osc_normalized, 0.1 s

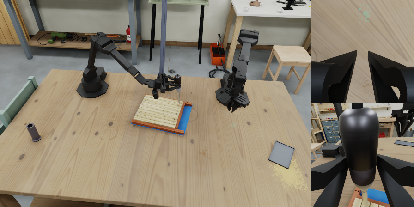R 205 109 189, -12 99 -12, 99 12 0, 36. L 359 392 152, 2 0 -100, 72 69 1, 17. Camera 1300 84 1005, -74 -7 -66, -10 100 0

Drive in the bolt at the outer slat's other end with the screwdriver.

[0.002, -0.001, -0.018, 0.000, 0.002, -0.006, 0.04, 0.000, 0.000, 0.000, 0.000, 0.000, 0.000, 0.50]
